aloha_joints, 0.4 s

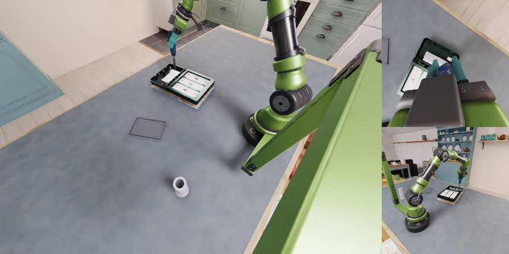R joints 17 36 10 71 5 66 -84, 580 -20 198, 37 36 -86, 72 -69 2, 34. Camera 27 448 533, 36 -41 -84, -75 -67 0
[0.301, 0.634, 0.175, 1.243, 0.084, 1.146, -1.473, 0.36]

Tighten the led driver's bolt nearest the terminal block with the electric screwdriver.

[0.303, 0.640, 0.169, 1.198, 0.055, 1.208, -1.478, 0.00]
